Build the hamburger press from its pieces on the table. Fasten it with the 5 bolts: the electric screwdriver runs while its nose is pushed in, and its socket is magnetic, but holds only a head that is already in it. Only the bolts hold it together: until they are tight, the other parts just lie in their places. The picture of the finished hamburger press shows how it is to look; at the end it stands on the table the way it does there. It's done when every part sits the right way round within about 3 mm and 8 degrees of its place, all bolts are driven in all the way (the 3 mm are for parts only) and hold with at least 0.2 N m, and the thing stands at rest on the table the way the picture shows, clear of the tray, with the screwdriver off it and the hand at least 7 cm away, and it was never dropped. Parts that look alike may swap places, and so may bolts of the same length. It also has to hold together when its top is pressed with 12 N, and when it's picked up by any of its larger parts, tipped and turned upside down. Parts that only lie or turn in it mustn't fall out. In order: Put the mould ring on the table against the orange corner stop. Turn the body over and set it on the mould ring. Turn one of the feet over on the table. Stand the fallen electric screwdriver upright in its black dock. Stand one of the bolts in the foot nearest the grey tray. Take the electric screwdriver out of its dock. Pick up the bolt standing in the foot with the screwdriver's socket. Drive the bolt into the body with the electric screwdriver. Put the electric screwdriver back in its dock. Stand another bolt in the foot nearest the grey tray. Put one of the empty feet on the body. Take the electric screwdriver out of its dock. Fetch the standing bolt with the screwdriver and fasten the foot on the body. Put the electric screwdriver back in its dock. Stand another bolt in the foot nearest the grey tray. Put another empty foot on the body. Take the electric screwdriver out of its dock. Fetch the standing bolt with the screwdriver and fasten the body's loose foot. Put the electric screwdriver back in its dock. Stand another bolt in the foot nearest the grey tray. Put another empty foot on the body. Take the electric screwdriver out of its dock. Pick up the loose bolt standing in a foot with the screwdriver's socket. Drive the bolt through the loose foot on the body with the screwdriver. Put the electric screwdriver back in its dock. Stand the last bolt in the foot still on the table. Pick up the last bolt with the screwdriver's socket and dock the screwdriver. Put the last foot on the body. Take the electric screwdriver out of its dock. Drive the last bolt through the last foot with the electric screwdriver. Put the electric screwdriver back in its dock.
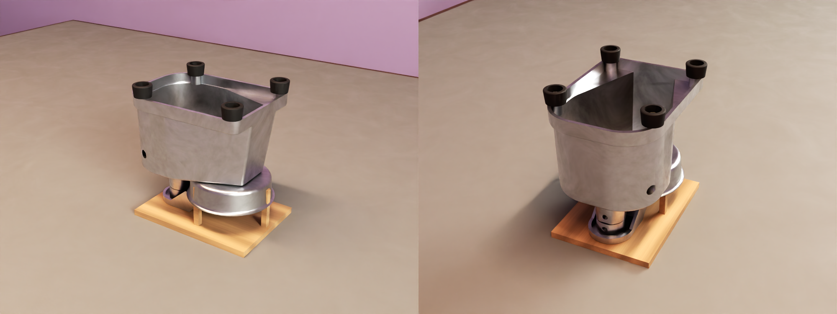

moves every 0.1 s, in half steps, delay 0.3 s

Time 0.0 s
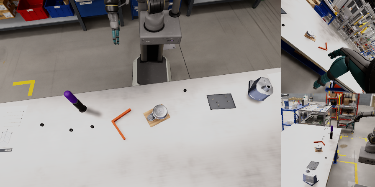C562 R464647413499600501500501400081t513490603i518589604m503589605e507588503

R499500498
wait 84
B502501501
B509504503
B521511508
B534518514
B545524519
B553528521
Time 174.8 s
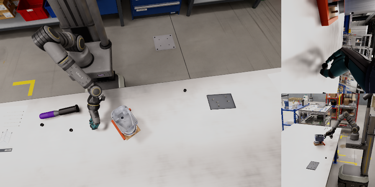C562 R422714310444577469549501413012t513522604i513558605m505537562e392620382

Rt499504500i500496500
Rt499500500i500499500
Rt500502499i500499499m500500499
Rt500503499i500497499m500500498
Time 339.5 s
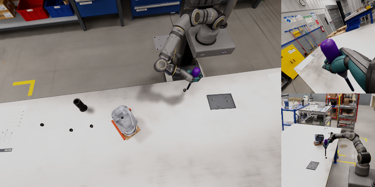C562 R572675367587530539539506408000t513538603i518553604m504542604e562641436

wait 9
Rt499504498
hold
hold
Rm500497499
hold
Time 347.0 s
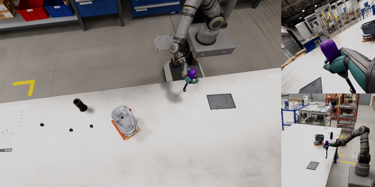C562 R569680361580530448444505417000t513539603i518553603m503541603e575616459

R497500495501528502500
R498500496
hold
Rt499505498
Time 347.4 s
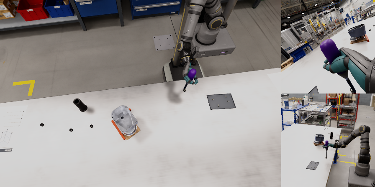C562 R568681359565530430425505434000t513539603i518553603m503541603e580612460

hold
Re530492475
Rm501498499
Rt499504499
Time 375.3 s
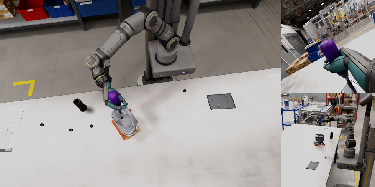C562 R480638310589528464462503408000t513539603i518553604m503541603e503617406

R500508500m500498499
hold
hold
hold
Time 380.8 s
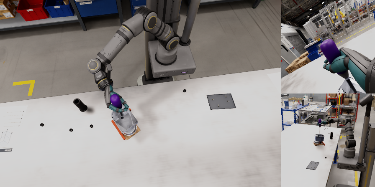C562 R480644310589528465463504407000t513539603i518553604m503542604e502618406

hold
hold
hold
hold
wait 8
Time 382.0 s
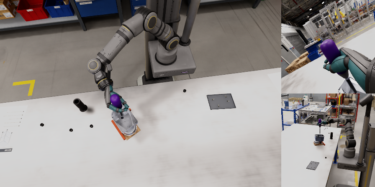C562 R480644310589528465463504407000t513539603i518553604m503542604e502618406

hold
hold
hold
hold
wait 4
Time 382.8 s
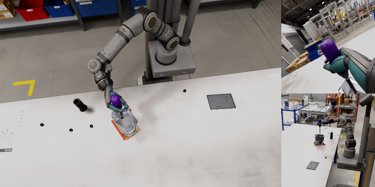C562 R480644310589528465463504407000t513539603i518553604m503542604e502618406

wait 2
R501506497500500500500
R503516496
R503530494
R503540494500500500500
R503546494
R503548494497500499500
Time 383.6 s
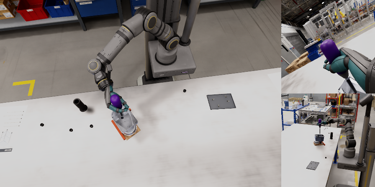C562 R480645309589528465463504407000t513539603i518553604m503542604e502618405

R505550493
R504550491t499505498
R505546493
R503540494500500500500
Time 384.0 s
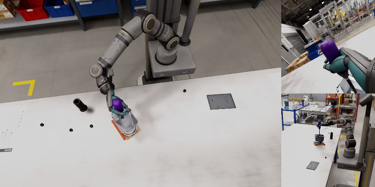C562 R480652308590527465463503407000t513539603i518553604m503542604e500619404

R501530497
R499524498
hold
hold
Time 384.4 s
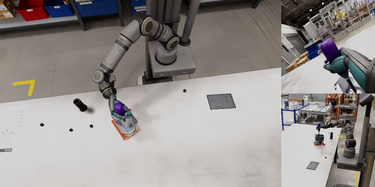C562 R481660307590526465463503407000t513539603i518553604m503542604e498622403

hold
hold
Rt500504499
hold
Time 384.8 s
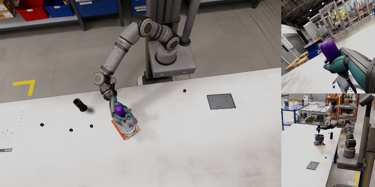C562 R481663307590526465463503407000t513539603i518553604m503542604e497623402

hold
hold
hold
hold
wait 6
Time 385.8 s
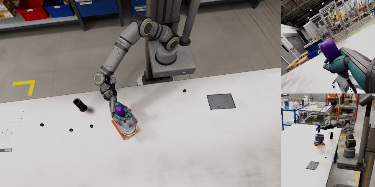C562 R481663307590526465463503407000t513539603i518553604m503542604e497623402

hold
hold
hold
hold
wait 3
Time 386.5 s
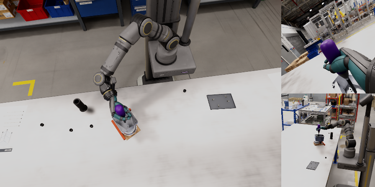C562 R481663307590526465463503407000t513539603i518553604m503542604e497623402

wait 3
R500500504
R498500508
R498500513
R497500515
R499502514
R499502512
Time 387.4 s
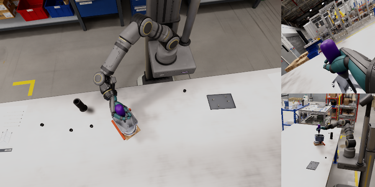C562 R481663308590526465463503407000t513539603i518553604m503542604e497623403

R499504507
R499504503
hold
R500502500
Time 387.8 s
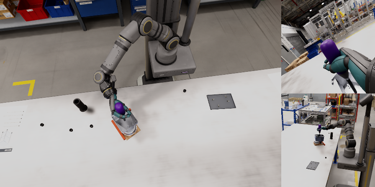C562 R481664310590526464463503407000t513539603i518553604m503542604e497622404

hold
hold
hold
hold
hold
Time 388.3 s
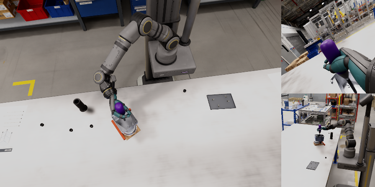C562 R480665310590526465463503407000t513539603i518553604m503542604e497622404

hold
hold
hold
hold
hold
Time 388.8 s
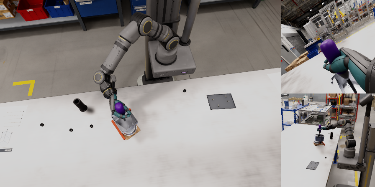C562 R480665310590526465463503407000t513539603i518553604m503542604e497622404

R503498501
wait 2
R501500502
R500502500i500498499
hold
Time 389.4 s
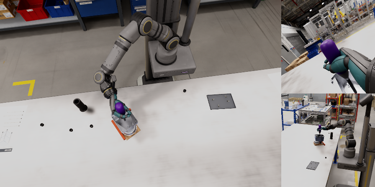C562 R481665310590526465463503407000t513539603i518553604m503542604e497622404

R502502499
R502502499i500499500
R502502499
R500502500
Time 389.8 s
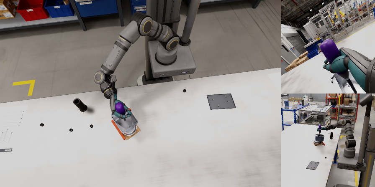C562 R481665310590526465463503407000t513539603i518552603m503542604e497622404

R500502500
R500502500
R500504500
R500504500
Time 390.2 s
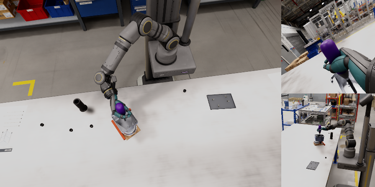C562 R481666310590526465463503407000t513539603i518553604m503542604e497622404

R500498500
hold
hold
hold
hold
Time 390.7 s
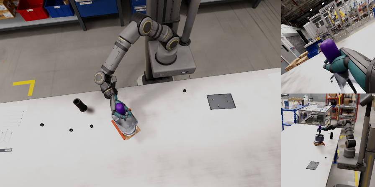C562 R481666310590526465463502407000t513539603i518553604m503542604e497622404

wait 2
R500500500
R500504500500500500500
R500506500
R500508500499500498500
R500508500
hold
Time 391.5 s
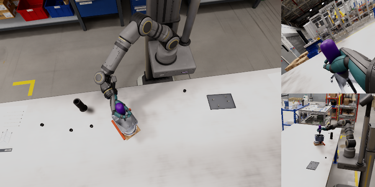C562 R481666310590526465463503407000t513539603i518553604m503542604e497622404

hold
hold
R500502500
R500496500t499504498
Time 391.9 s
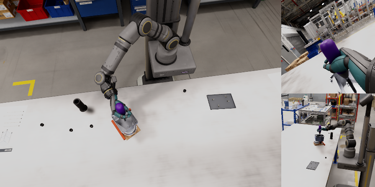C562 R481667310590525465463502407000t513539603i518553604m503542604e496623403

hold
R500496500m501497499
hold
hold
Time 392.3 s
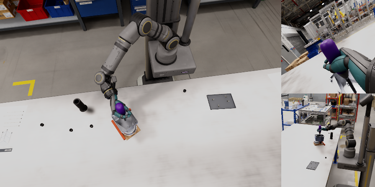C562 R481666311590525465463502407000t514539603i518553604m503542604e497623404

hold
hold
hold
hold
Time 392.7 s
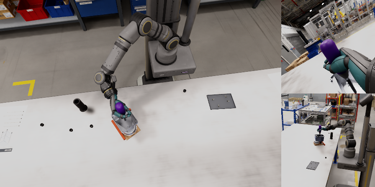C562 R481666311590525465463502407000t514539602i518552603m504541604e497622404

R502500499501500502500
Rm500497498
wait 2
R499498498m500498499
R499492498
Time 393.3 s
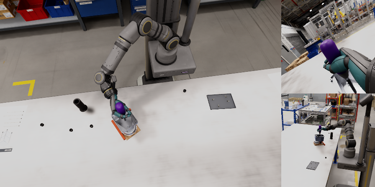C562 R481666311590526465463503407000t514539602i518552603m504541604e497622404

R499490498
hold
hold
hold
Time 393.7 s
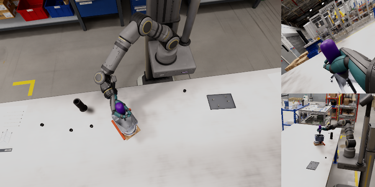C562 R481666310590526465463503407000t513539602i518552603m504541603e497622404

hold
hold
hold
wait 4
R501498497503500501500
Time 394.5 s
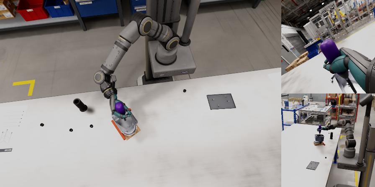C562 R481665310590525465463503407000t513539602i518552603m504541603e497622404

R501500497504500503500
hold
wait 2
R502500499
hold
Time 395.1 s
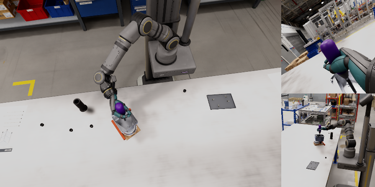C562 R481665310590526465463504407000t513539602i518552603m504541603e497622404

R502502499
R500502500
hold
R498502501
R500502500
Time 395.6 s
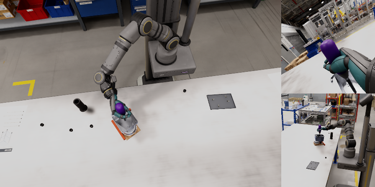C562 R481665310590527465463504407000t513539602i518552603m504541603e497622403

R500504500
hold
R500498500
hold
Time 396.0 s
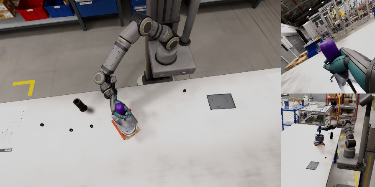C562 R481666310590527465463504407000t513539602i518552603m504541603e497622403

hold
hold
hold
hold
hold
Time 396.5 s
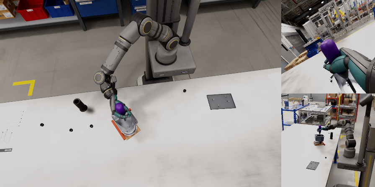C562 R481666310590527465463504407000t513539602i518552603m504541603e497622403

R502500499
R502502499498500501500
R502506499
R499508498
R499508498499500498500t498504499
R499508498
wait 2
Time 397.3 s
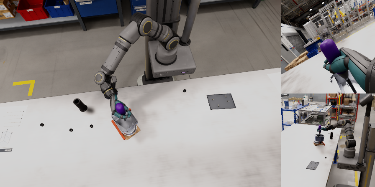C562 R481666310590527465463503407000t514539602i518552603m504541603e497622403

R500504500
R500498500
R500494500
R500494500502500499500
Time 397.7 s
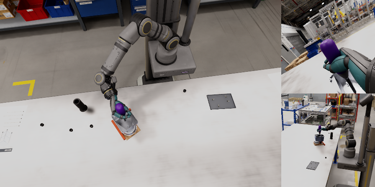C562 R481667310590526465463502407000t514539603i518552603m504541603e496623403

hold
hold
hold
hold
